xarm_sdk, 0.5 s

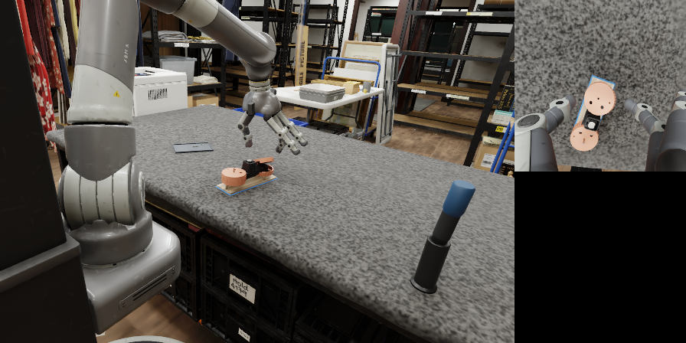R 602 33 117, 18 -4 -98, 11 -99 6, 85, tips 0 -55 176, 30 124 157, 0 53 178, -30 124 157. Base. Camera -186 -488 427, 76 52 -40, 59 -81 7
arm.set_servo_cartesian([601.5, 33.3, 117.0, 176.6, -10.0, 7.2])
arm.set_gripper_position(475)
arm.move_thumb(0.0, -55.2, 175.7)
arm.move_index(30.3, 124.4, 157.3)
arm.move_middle(0.0, 53.2, 178.0)
arm.move_ring(-30.3, 124.3, 157.3)
base.move(0.0, 0.0, 0.0)

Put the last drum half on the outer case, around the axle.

arm.set_servo_cartesian([604.8, 41.6, 109.1, 171.0, 6.7, 19.6])
arm.set_gripper_position(480)
arm.move_thumb(0.0, -55.6, 175.7)
arm.move_index(30.3, 124.8, 157.1)
arm.move_middle(0.0, 53.8, 177.9)
arm.move_ring(-30.3, 124.5, 157.1)
base.move(0.1, 0.0, 0.0)
